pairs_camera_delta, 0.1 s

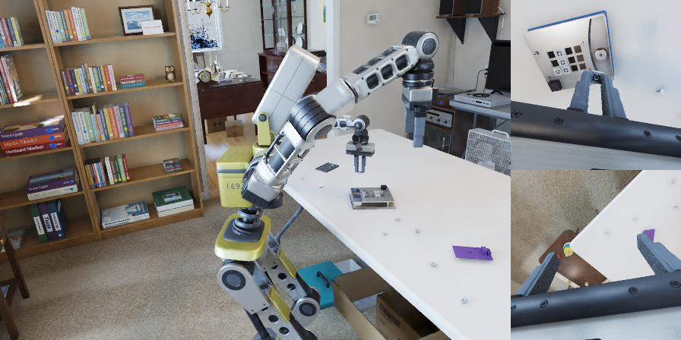R 385 -87 959, 8 93 37, 18 -38 91, 110. L 456 -2 1715, 8 92 37, -85 -13 51, 17. Base. Camera 1580, -8 -93 -37

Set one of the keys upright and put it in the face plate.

L: position x=+12 y=+15 z=-1 rotation rx=+1.7 ry=+17.4 rz=+7.4 grip=-4 | base forward=+0 left=+0 turn_left=+0.0
